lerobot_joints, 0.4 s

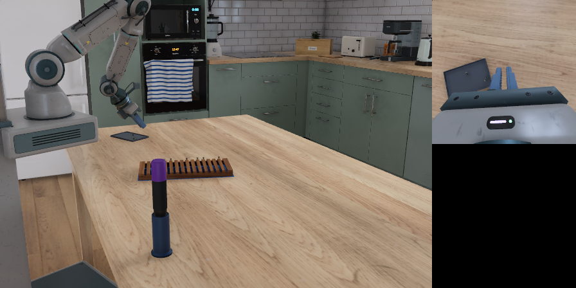R joints 18 52 37 141 37 -56 148, 484 74 80, 61 -7 -79, -11 -99 -1, 10. Torso joints 564. Base. Camera -593 -1488 513, 67 69 -27, 72 -69 0
{"j1.pos": 18.4, "j2.pos": 51.7, "j3.pos": 37.4, "j4.pos": 140.9, "j5.pos": 37.5, "j6.pos": -55.7, "j7.pos": 148.3, "grip.pos": 9, "t1.pos": 563.7, "forward.pos": 0.0, "left.pos": 0.0, "turn_left.pos": 0.0}

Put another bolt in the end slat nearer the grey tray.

{"j1.pos": 2.4, "j2.pos": 67.5, "j3.pos": 40.1, "j4.pos": 138.4, "j5.pos": 45.0, "j6.pos": -88.6, "j7.pos": 163.3, "grip.pos": 9, "t1.pos": 564.8, "forward.pos": 0.0, "left.pos": 0.0, "turn_left.pos": 0.0}
